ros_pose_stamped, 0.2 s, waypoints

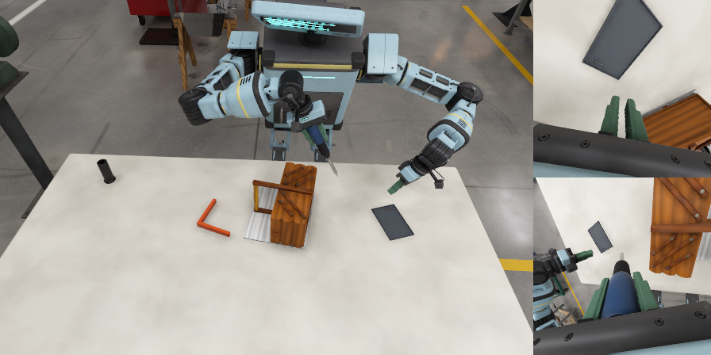R 415 20 1115, -1 46 -89, 0 -89 -46, 34. L 408 312 885, 0 -44 -90, 65 -68 33, 11. Base. Camera 1283 -98 1823, -70 -4 -71, -5 100 0
right_pose: {position: {x: 0.4152, y: 0.0204, z: 1.1146}, orientation: {x: -0.972, y: 0.000, z: 0.003, w: 0.235}}
right_gripper: {position: 0.0340}
left_pose: {position: {x: 0.4076, y: 0.3119, z: 0.8847}, orientation: {x: 0.913, y: 0.339, z: -0.079, w: 0.211}}
left_gripper: {position: 0.0107}
base: {forward: 0.0000, left: 0.0000, turn_left: 0.000}

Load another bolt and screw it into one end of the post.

right_pose: {position: {x: 0.4190, y: -0.0329, z: 1.1293}, orientation: {x: -0.987, y: -0.001, z: -0.001, w: 0.163}}
right_gripper: {position: 0.0006}
left_pose: {position: {x: 0.4065, y: 0.3131, z: 0.8780}, orientation: {x: 0.958, y: 0.211, z: -0.040, w: 0.189}}
base: {forward: 0.0000, left: -0.0001, turn_left: 0.000}
